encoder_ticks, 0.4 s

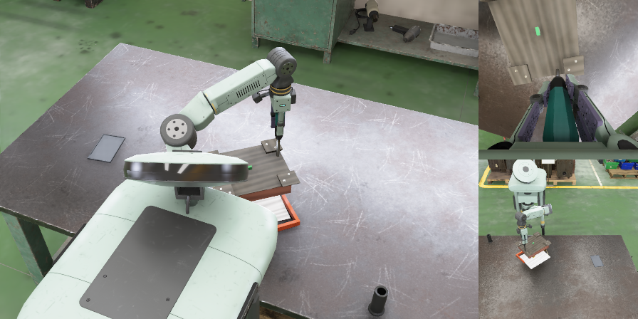R joints -46 117 77 80 65 105 -160, 756 5 315, 2 0 -100, 87 49 2, 26. Torso joints 617. Base. Camera -529 -410 1448, 67 29 -69, 39 -92 -1
1524,3383,2925,2961,2793,3243,226,26,617,0,0,2048

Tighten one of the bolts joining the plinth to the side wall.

1525,3380,2927,2959,2792,3243,226,0,616,0,0,2048
